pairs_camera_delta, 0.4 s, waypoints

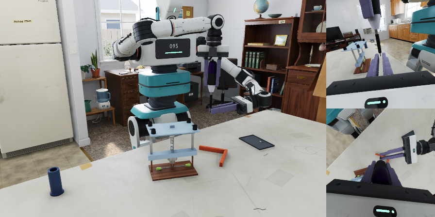R 218 -113 1116, 1 96 29, 97 6 -23, 37. L 230 9 1156, -97 20 -11, -16 -29 94, 12. Base. Camera 542, -2 -96 -29

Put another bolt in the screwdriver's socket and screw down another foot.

R: position x=-6 y=-12 z=-12 rotation rx=+0.1 ry=+3.3 rz=+1.0 grip=-10 | L: position x=+18 y=-2 z=+2 rotation rx=-0.1 ry=+0.2 rz=-0.5 grip=-1 | base forward=+0 left=+0 turn_left=+0.0
